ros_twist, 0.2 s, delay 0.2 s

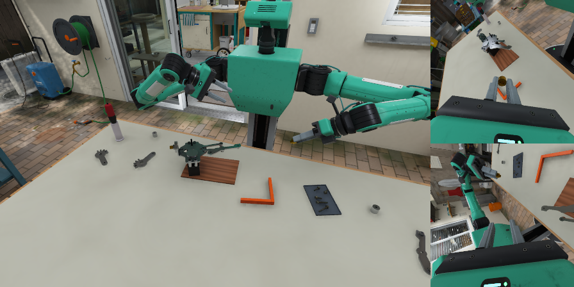R 450 -61 1143, -38 76 -53, 32 -43 -85, 34. L 465 219 1021, -2 -80 -59, -72 42 -55, 19. Base. Camera 1177 195 1510, -73 -31 -61, -37 93 -3

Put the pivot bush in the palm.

right_twist: {linear: {x: 0.143, y: 0.023, z: 0.044}, angular: {x: 0.60, y: -0.02, z: 0.13}}
right_gripper: {position: 0.034}
left_twist: {linear: {x: 0.059, y: -0.176, z: 0.131}, angular: {x: -0.57, y: 0.34, z: 0.17}}
left_gripper: {position: 0.013}
cmd_vel: {linear: {x: 0.000, y: 0.000}, angular: {z: 0.00}}
